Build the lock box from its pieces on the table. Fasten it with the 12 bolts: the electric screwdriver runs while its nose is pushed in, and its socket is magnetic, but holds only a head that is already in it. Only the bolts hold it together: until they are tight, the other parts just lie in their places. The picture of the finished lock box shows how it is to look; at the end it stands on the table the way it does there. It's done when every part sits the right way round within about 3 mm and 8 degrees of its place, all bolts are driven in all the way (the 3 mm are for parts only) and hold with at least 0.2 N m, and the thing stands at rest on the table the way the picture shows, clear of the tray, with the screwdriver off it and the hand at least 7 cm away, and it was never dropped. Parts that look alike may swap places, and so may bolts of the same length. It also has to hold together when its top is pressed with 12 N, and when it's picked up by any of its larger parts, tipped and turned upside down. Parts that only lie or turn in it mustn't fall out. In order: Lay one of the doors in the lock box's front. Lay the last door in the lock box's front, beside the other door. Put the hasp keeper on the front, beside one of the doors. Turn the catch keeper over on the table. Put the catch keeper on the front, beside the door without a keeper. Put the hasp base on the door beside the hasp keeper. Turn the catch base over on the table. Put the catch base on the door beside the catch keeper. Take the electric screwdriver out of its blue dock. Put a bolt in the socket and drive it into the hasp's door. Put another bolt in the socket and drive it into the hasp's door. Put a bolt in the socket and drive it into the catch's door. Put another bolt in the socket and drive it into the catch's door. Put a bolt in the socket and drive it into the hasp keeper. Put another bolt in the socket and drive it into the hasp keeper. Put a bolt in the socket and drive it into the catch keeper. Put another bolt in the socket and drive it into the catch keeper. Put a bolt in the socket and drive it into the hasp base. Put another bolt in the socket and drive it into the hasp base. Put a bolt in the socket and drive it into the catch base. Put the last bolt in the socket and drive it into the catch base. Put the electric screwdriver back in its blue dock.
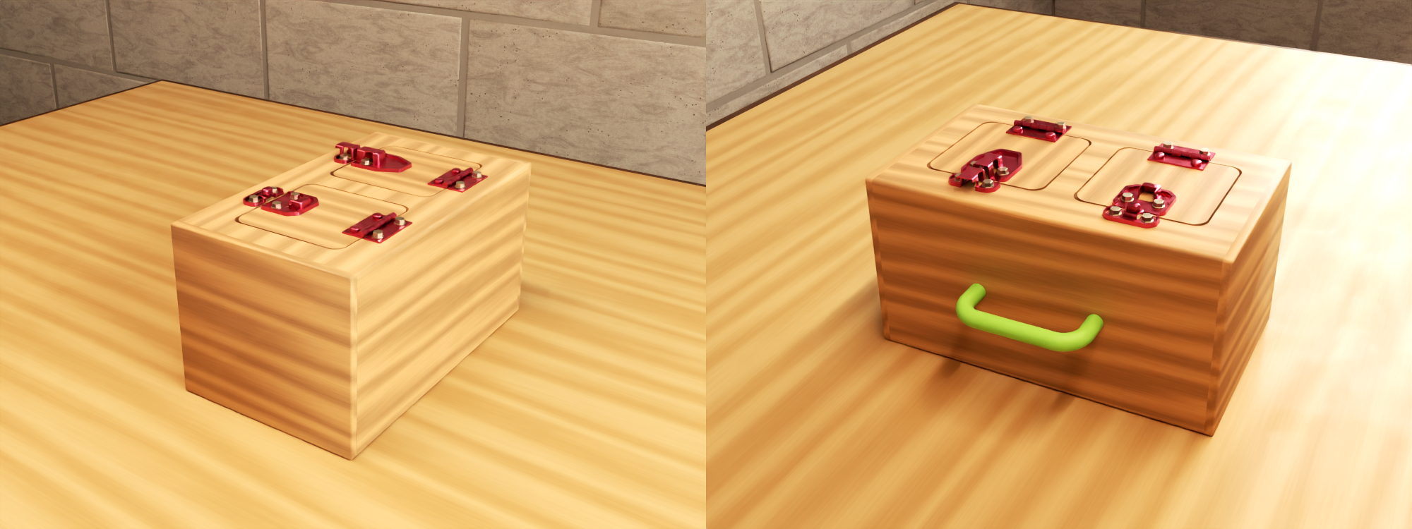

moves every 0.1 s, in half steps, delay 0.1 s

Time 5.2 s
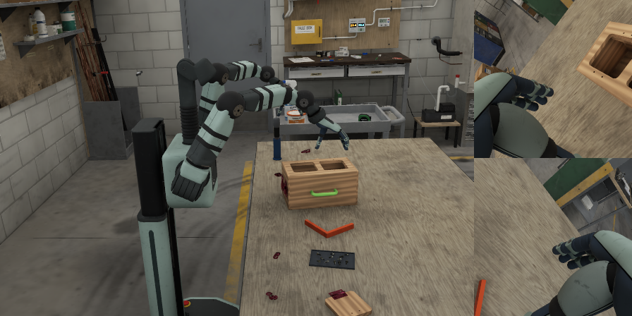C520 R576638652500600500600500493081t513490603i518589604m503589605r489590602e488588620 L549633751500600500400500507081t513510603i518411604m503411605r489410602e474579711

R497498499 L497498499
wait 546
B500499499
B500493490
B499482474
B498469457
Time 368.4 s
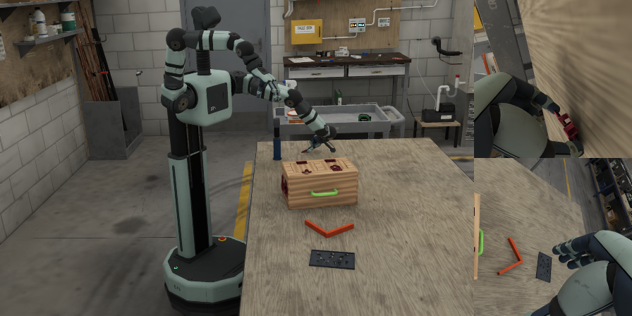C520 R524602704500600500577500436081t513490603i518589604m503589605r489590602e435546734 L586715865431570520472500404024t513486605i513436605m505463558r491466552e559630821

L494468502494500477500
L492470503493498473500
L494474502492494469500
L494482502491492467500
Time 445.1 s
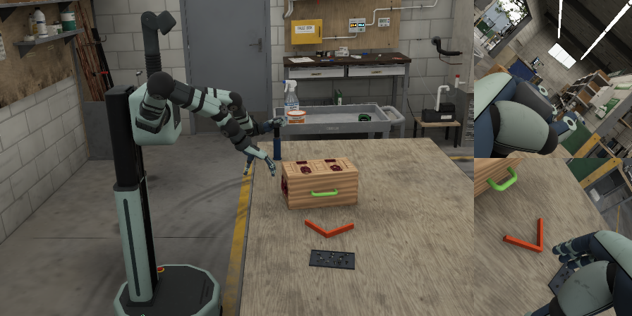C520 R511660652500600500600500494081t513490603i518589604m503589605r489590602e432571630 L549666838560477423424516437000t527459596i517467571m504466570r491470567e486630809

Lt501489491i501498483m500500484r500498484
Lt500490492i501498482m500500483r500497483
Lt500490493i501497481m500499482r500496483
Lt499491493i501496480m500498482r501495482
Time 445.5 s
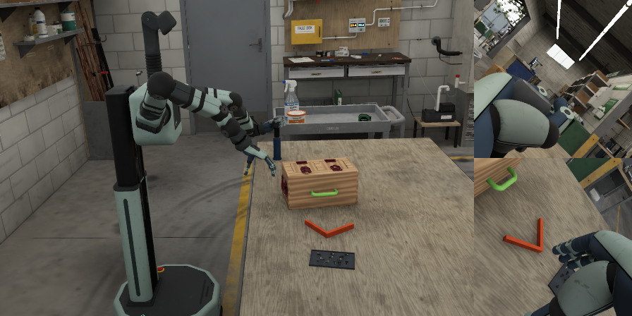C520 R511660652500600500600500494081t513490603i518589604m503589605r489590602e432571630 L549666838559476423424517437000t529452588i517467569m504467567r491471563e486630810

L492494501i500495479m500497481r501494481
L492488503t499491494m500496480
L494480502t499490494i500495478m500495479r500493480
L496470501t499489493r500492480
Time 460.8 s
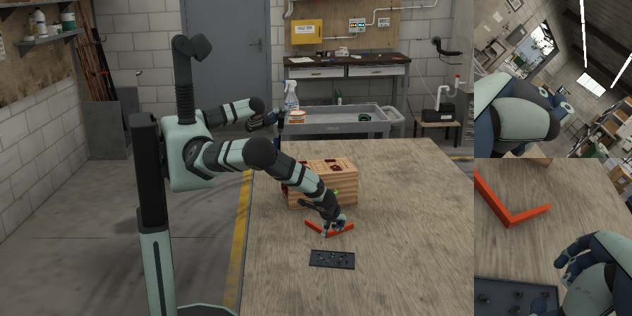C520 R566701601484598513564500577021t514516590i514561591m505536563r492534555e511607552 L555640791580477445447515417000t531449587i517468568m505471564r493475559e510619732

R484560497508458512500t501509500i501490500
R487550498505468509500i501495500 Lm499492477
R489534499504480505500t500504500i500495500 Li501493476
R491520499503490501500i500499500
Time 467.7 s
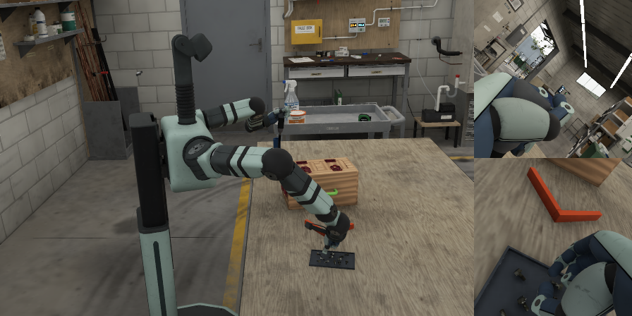C520 R563713601474596513542500591003t514529591i515551592m505537562r492534556e520616559 L555640791580477445447515417000t531449588i517468568m505471564r493476559e510619732

hold
Lm500492477
Lr501488478
hold
R496498501
R492500503500502500500 Lt497489493
R489504506500506500500
R484508508500510500500
R480512509500510500500e490510489
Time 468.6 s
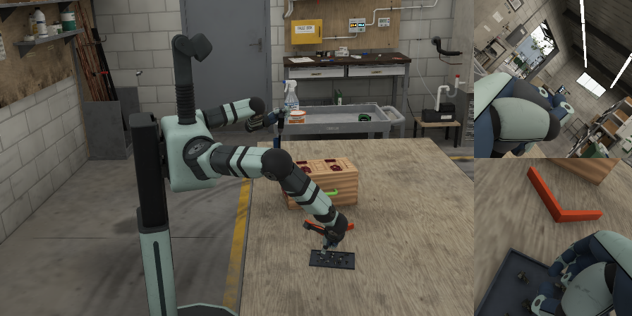C520 R562714602474596513545500589003t514529591i515551592m505537562r492534556e519616558 L555640791580477445447515417000t531448587i517468568m505471564r493476559e510619732

R480516509500510500500 Lm499492477
R484518508500510500500 Lt498489494
R489516504
R492516501
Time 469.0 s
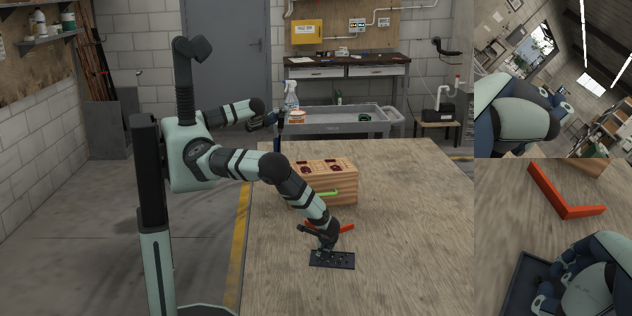C520 R559718603475596515551500586003t514529591i515551592m505537562r492534556e518619556 L555640791580477445447515417000t531449588i517468568m504471564r493476559e510619732

R496512499499502498500 Li501493476
R496506499 Lm500492477
R496504499500500500500
Rt500499500 Lr500488478
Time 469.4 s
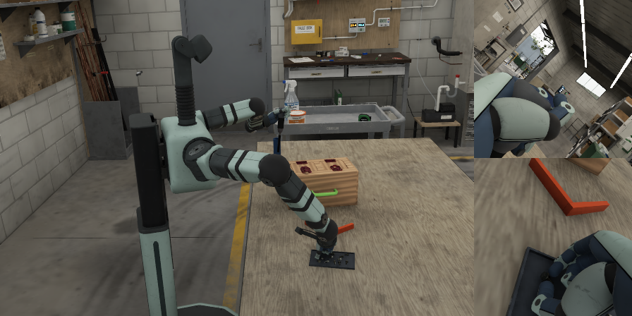C520 R558720603476596515552500586002t514529590i515550592m505537562r492534556e518620556 L555640791580477445447515417000t532449588i517468568m504471564r493476559e510619732

Li500493476
hold
Rt500499501 Lm501492477
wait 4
Rt500500501i500499501 Lt497488493i499493476
Rt500501500i500499500
R497504499t501504498i501496498m500500499r500500498
Rt501507497i501493497m500500497
Ri501494497r500500497 Lm500492477
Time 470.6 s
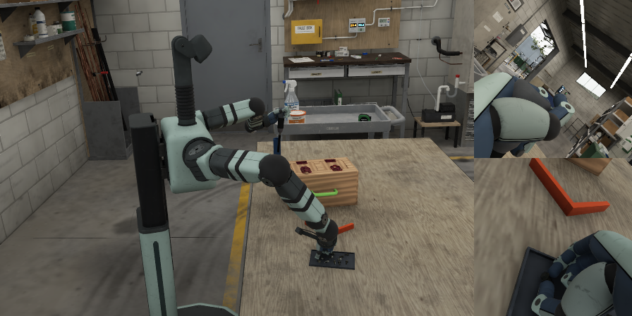C520 R558720603475596515552500586000t515531589i516548590m505537561r492534555e518620556 L555640791580477445447515417000t532449588i517468568m505471564r492476559e510619732

Rt500505499m500500497 Lr501488478
Ri501496499m500500497r500500498 Lt497488492
Rr500500498 Li500493476
Rt500505498i501495498m500500497r500500498
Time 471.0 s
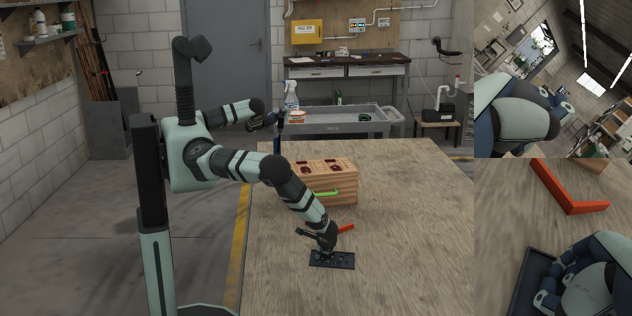C520 R558720603475596515552500586000t515533588i516546590m505537558r492534552e518620556 L555640791580477445447515417000t532449588i516468568m505471564r493476559e510619732

Rt500505498r500500498
Rt500503499i500497499m500500498r500500498
Rt500505498i500495498m500500498r500501498
Rr500501498
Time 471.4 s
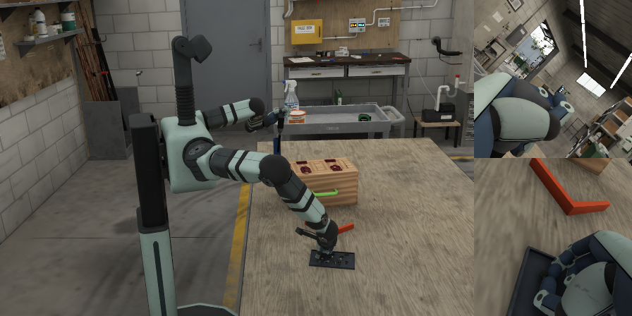C520 R558720603475596515552500586000t515533589i516546590m505537554r492534549e518620556 L555640791580477445447515417000t532448587i517468568m505471564r493476559e510619732

Rm500501498
Rr500501499
Rr500501499
hold
Lt497489494
R497500499
R497496499
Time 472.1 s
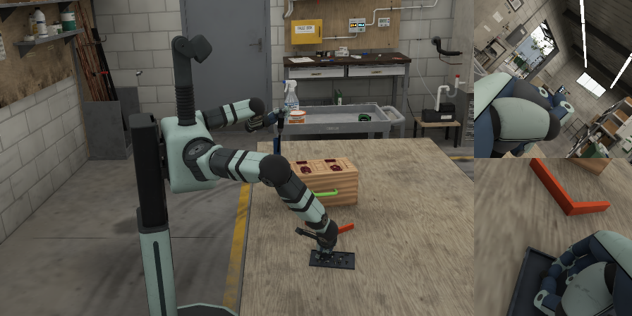C520 R558720603475596515552500586000t515533589i516545590m505538553r492536547e518620556 L555640791580477445447515417000t532448587i517468568m505471564r493476559e510619732

R497490497 Lm500492477
R497486499t500506498i501494497 Lt496489493
R497484499t501506498 Li501493476
R497486499
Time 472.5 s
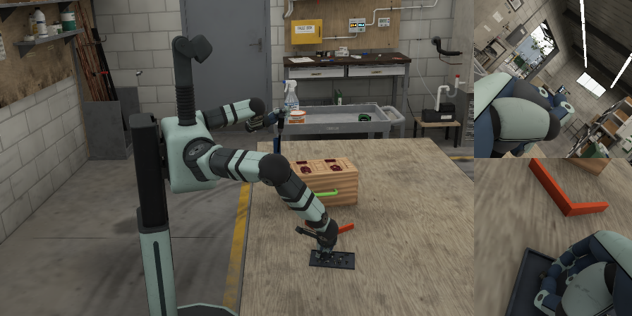C520 R558719603475596515552500586000t515534589i516545591m505538553r492536547e517618555 L555640791580477445447515417000t531449587i517468568m505471564r493476559e510619732

R496490501t501506497
R498494501
hold
R497498499 Li500493476
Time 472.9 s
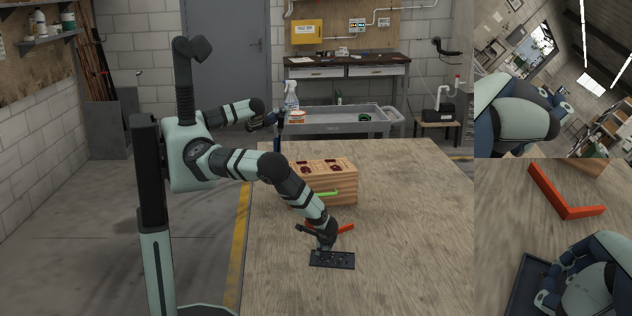C520 R558717603475596515552500586000t515534590i516546591m505538553r492536547e517618555 L555640791580477445447515417000t531448587i517468568m505471564r493476559e510619732

Lr502488479
hold
Lt497489494
hold
hold
hold
hold
Li499493476r501488478
Lt498489493
hold
hold
hold
hold
hold
Li500493476
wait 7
Lt497489494
hold
hold
hold
Lr500488478
hold
Li501493476
Ri501493496
hold
hold
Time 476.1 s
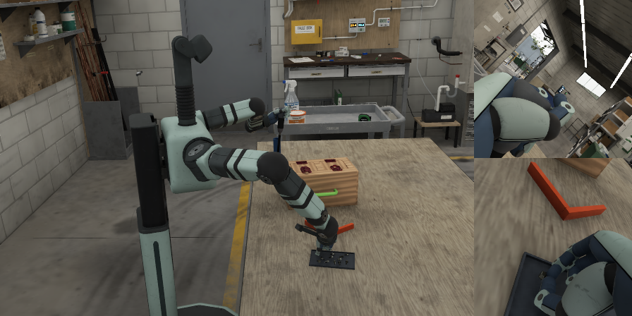C520 R558717603475596515552500586000t515534590i516545591m505538553r492536547e517618555 L555640791580477445447515417000t531449588i517468568m504471564r492476559e510619732

Lr501488479
Li500493476
hold
Lt496488493
hold
hold
hold
hold
Li499493476
Lt497488492
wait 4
Lt497489493i500493476
hold
hold
Lr502488479
hold
Lt497489494
hold
hold
hold
Lr501488479
hold
hold
Li501493476
Le498496507
Lt498489493
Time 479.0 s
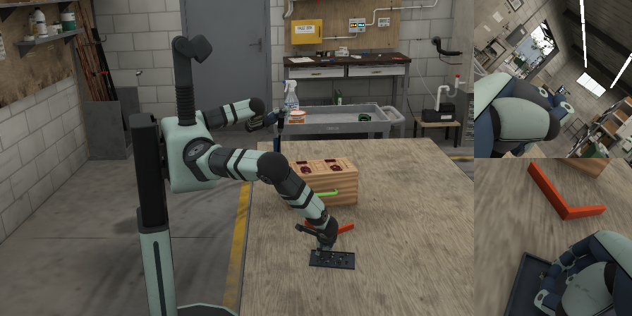C520 R558717603475596515552500586000t515534590i516545591m505538553r492536547e517618555 L555640791580477445447515417000t531448587i517468568m504471564r493476559e510619732

Le496494512
hold
Li500493476e496496512
R498496501 L496494499
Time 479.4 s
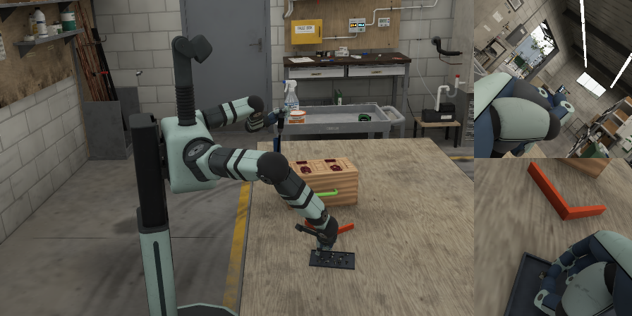C520 R558717603475596515552500586000t515534590i516545591m505538553r492536547e517618555 L555640791580477444447515417000t532448587i517469567m505471564r493476559e508617734

R499492503 L496488499
R502480506501504504500 L498482488
R503466509505508509500 L502472474
R505448515511512515500 L505466452502498499500
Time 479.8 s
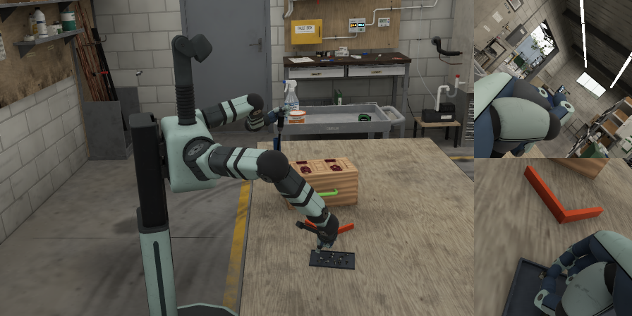C520 R559713604473595517554500584000t515534590i516545591m505538553r492536547e516616555 L555637789580477445447515417000t532448587i517469567m505471564r493476559e508614732

R510428522515518520500 L507460432502496499500t497489494
R513414527519522525500 L510458416502496499500i499493476
R513408532522526528500 L511460406504496499500
R515408531525528530500 L511462401504496499500e480432433
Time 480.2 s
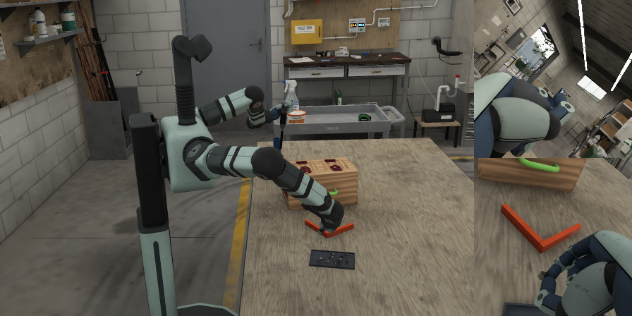C520 R561699610462587532565500576000t515534590i516545591m505538553r492536547e513613553 L557630775581477447449516415000t532449588i517468567m505471564r493476559e508605722

R515408533528528527500e478510480 L509460402502496499500
R516408535530526526500 L509458402502496499500
R516404535530526526500 L510460398502496499500t496489493i500493476
R515408539531528523500 L510460398502494499500
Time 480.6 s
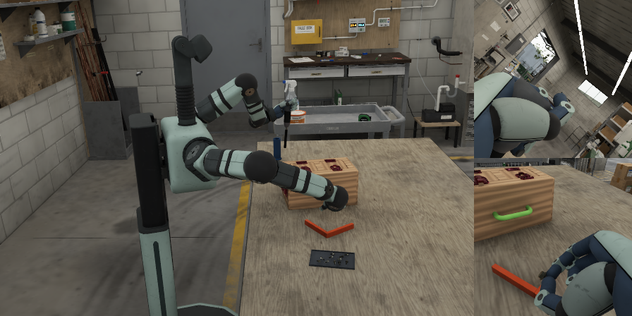C520 R565679617455569557579500562000t515534590i516545591m505538553r492536547e508614549 L560622753583476449453518414000t532449588i516468567m504471564r493476559e501589708

R513418546532528521500 L511464399503494501500
R515438556534528518500 L512464403504496501500
R521456569535528518500 L519468405504496501500m501492477
R527476582535530518500 L527466404
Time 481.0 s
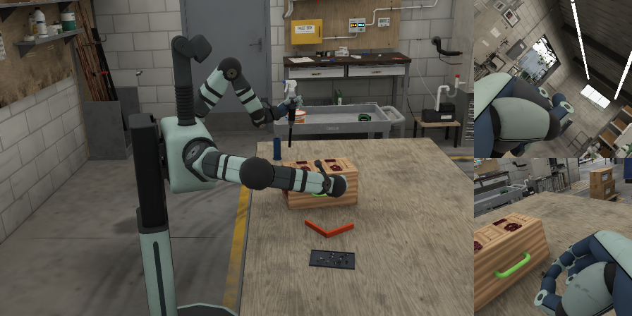C520 R570661630462543582591500542000t515534590i516545591m505538553r492536547e507618547 L564613729585477453457520412000t531448587i516469567m505471564r493476558e483570711

R531492591537528515500 L532466407502498499500
R530502595538528513500 L538462407504496499500
R530508595537530511500 L544460411504496499500
R530508595539530508500 L548460410504496499500i501493476
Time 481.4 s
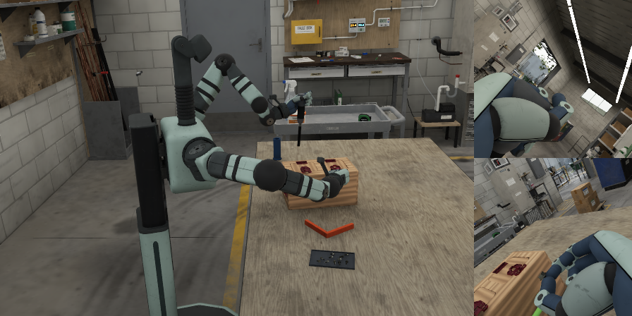C520 R577660648475519595597501525000t515534590i516545591m505538552r492536547e515622552 L571606712587477456460521411000t531448587i516469567m505471564r493476558e481573733

R532506595540530506500 L549458408502496499500
R531504591537528502500 L550458409502496499500m500491477
R524504583532524502500 L550460411502496499500i500495476
R516504566523518501500 L551460413502494499500i500493476
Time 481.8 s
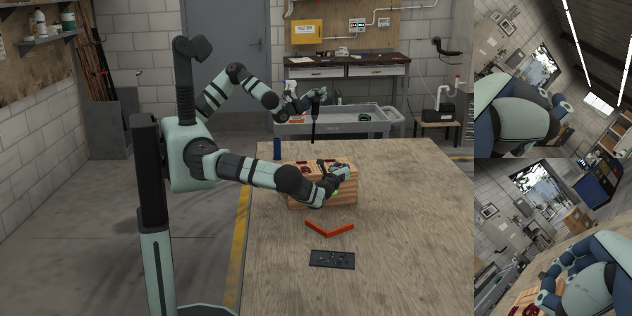C520 R585660667494492599600500506000t515534590i516545591m505538552r492536547e528632567 L583598693588477458463524410000t531448587i517469567m505472564r493476558e492582731

R509504546516512499500 L554458416502494499500
R502500525508508499500 L548462423502496499500i500495476
L538466432502498499500
L528474451502498499500m500491477
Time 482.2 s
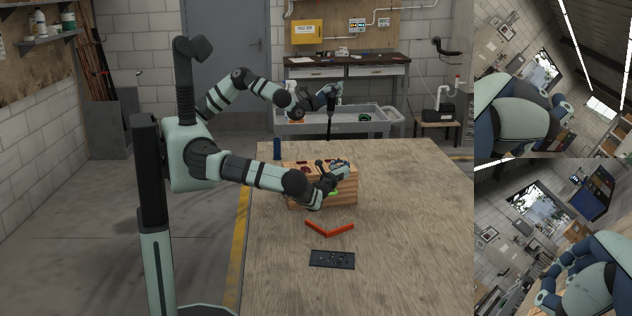C520 R587660675502481598600500498000t515534590i516545591m505538552r492536547e533640578 L595589674589477461467525409000t531448587i517469567m505472564r493476558e498585709

Rt502506497 L519480468502498499500
R497500503 L508488485t497489494
hold
hold
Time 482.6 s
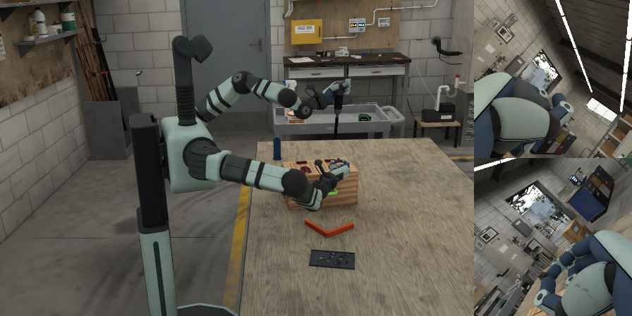C520 R587661675502481598600500498000t516534590i516545591m505538552r492536547e533640579 L598587669589477462468526409000t531448587i517469567m504472563r493476558e499586703

Lr500487480
Rt501506497 Lt497489493
hold
Li499494476
hold
Lr501487481
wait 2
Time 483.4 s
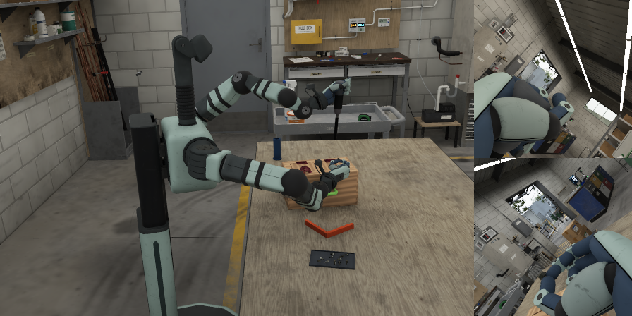C520 R587661675502482598600500498000t516534590i516545591m505538552r492536547e533640579 L598587669589477462468526409000t532448587i517469567m504472563r493476558e499586703

hold
hold
Li500495475
L496498501i500495476m501491477
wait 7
Lm500491477
hold
hold
Lr501487482
hold
hold
hold
hold
Lt498489493
hold
hold
hold
Li500495476
hold
hold
Lt496489494
hold
hold
hold
hold
hold
hold
Rt500506497
hold
hold
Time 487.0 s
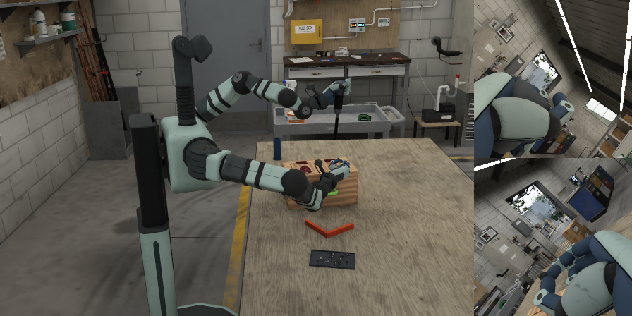C520 R587661675502482598600500498000t516534590i516545591m505538552r492536547e533640579 L598587669589477462468526409000t532448587i517469567m505472563r493476558e499586703

L497498503
R496498501502502499500 L499506503500496500500
R496498501503504501500 L501518504500492500500
R496500501503508503500 L506532504501488502500
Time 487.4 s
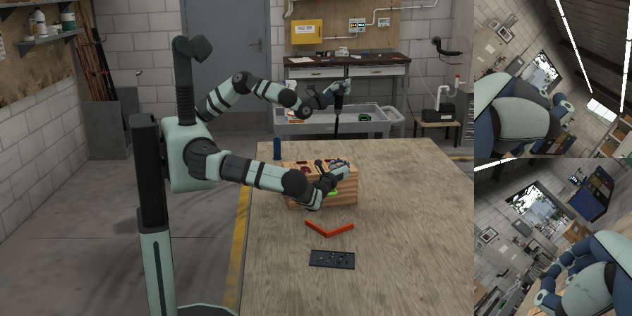C520 R587661675503481598600500497000t515534590i516545591m505538552r492536547e533641579 L599588669590476463470526408000t532448587i517469567m505472563r493476558e500588702

R496498501505512503500 L508542506503484501500
R496498501507514502500 L508552506502482499500e533560485
R495498504508516504500e499526511 L509554508500484500500e534564495
R496500506508516504500 L506546511500486500500
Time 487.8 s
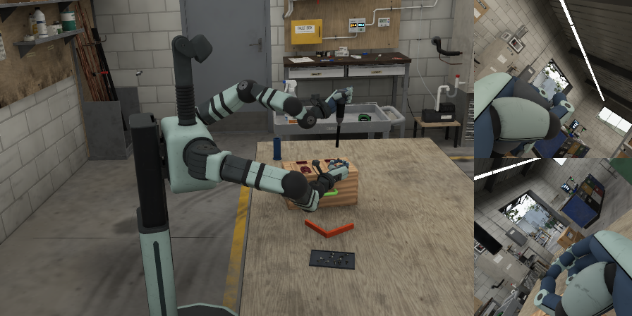C520 R587661675511478597599503490000t515534590i516545591m505538552r492536547e533642580 L601596670593477472479527406000t532448587i517469567m505472563r493476558e505596699

R495500504507512502500 L501532508500492500500e516538503
R496498501504508501500 L495518504500496500500
R496498501503506501500 L495508504t496489493m501491477
R496496501
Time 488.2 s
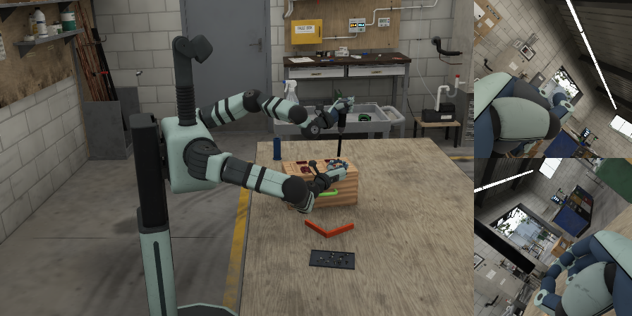C520 R588661676520473594598505480000t515534590i516545591m505538552r492536547e533647582 L603605672595476479486527405000t532448587i517469567m505472563r493476558e508605700

hold
hold
R496498501
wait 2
Lm500491477
hold
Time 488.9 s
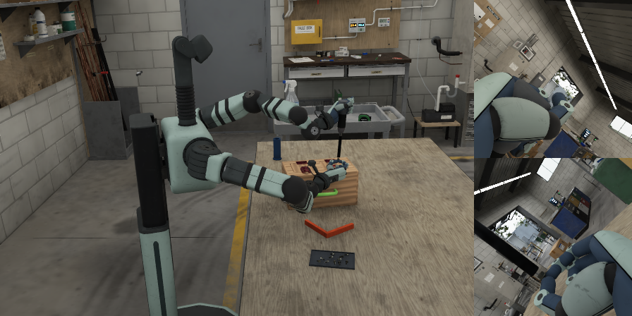C520 R587661676521473594598506480000t515534590i516545591m505538552r492536547e533647582 L603605672595476479486527405000t532448587i517469567m505472563r493476558e508605700

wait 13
Lt497489494
hold
hold
Lr501487483
hold
hold
hold
hold
Lr501487482
R496498501501502497500t501506497
R497498503508506493500
R499498504515510487500 Li499494476
R499496504518512485500
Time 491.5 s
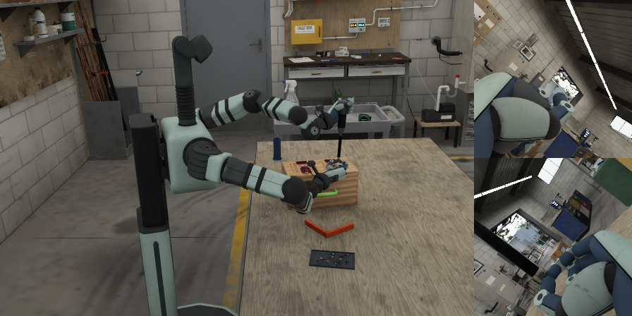C520 R587660676522470593597504478000t515534590i516545591m505538552r492536547e533648583 L603605672595476479486527405000t532448587i517469567m505472563r493476558e508605700

R497496505518510485500
R497496503511506490500 Lt496488493
R496494501
R496494499502502499500
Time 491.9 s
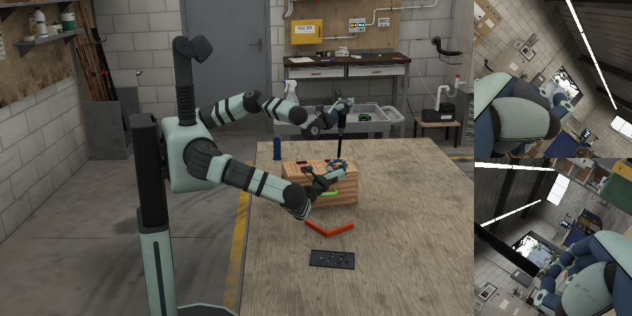C520 R588660676525458587596498472000t515534590i516545591m505538552r492536547e533656591 L603605672595476479486527405000t532448587i516469567m505472563r493476558e508605700

Lt497488492
R497496503500500500500
R499496504 Li500495476r500487482
hold
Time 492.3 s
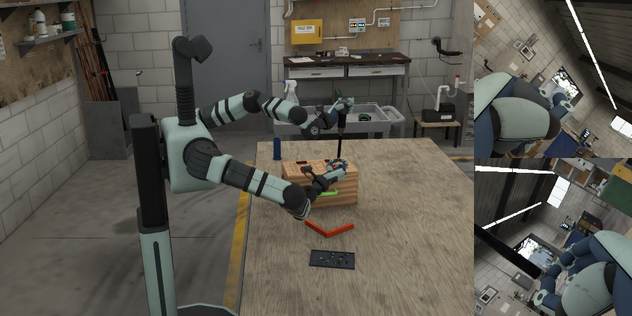C520 R588659676525457587596498471000t515534590i516545591m505538552r492536547e533656591 L603605672595476479486527405000t532448587i516469567m505472563r493476558e508605700

R499496503 L494498502
R499496503498500501500
R499498503497500503500
R499498503494500506500 Lt496489493
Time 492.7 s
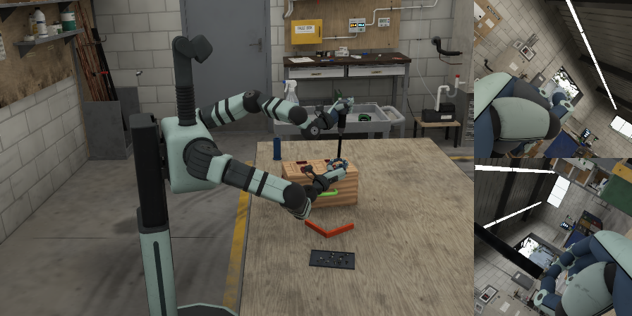C520 R588659676525458587596498471000t515534590i516545591m505538552r492536547e533655591 L603605672595476479486527405000t532448587i517469567m505472563r493476558e508605700

R498496501491500510500
R496496499489498510500 L496498501501500502500
R496498499487498513500
R496498499487498513500 L494496502
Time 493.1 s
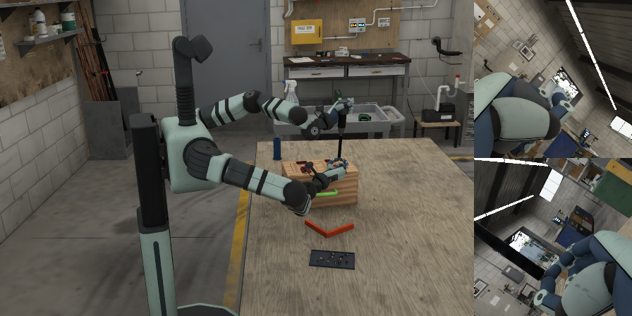C520 R588659676527466590596503472000t515534590i516545591m505538552r492536547e533650586 L603605672595476479486527405000t532447586i517469567m505472563r493476558e508605700

R495498497487500513500
R493498498492500507500
R494498500
R496498501
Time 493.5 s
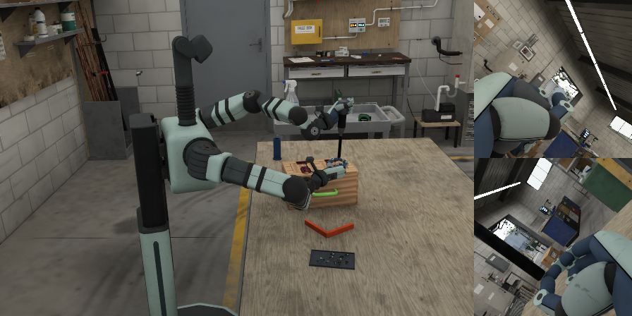C520 R588659676530474592596508472000t516534590i516545591m505538552r492536547e533647583 L603605672595476479486527405000t532447586i517469567m505472563r493476558e508605700

Lr501488481
R496496501500500500500
Li500495476
hold
R498498501
hold
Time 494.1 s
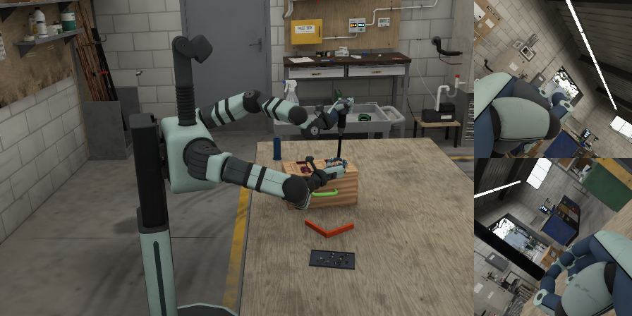C520 R588659676529474592596508472000t516534590i516545591m505538552r492536547e533646583 L603605672595476479486527405000t532447586i517469567m505472563r493476558e508605700

hold
hold
hold
hold
R496498501
hold
hold
hold
hold
hold
hold
hold
hold
hold
Lt497490494
hold
hold
hold
hold
hold
hold
hold
hold
hold
hold
hold
Lm501491477
hold
hold
hold
hold
hold
hold
hold
hold
Lm500491477
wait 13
Rt500506496
hold
hold
hold
